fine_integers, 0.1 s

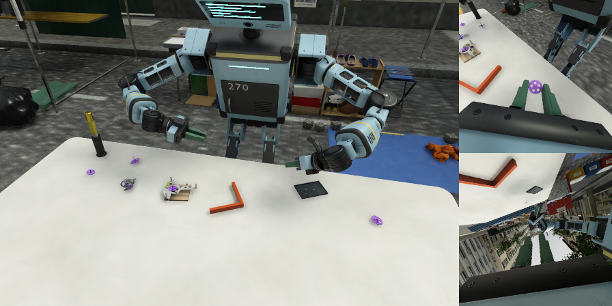R 447 -119 226, -1 98 -22, -99 2 11, 15. L 410 226 126, -45 -68 -58, -68 68 -26, 27. Base. Camera 1318 199 818, -79 -19 -59, -23 97 -1
44698,-11888,22595,-13136,14591,11771,1495,41008,22599,12574,7383,-21655,7123,2699,0,0,0

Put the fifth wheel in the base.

44945,-11933,20851,-11587,14802,13285,1495,41715,17988,13715,5326,-21183,8920,0,0,-11,0
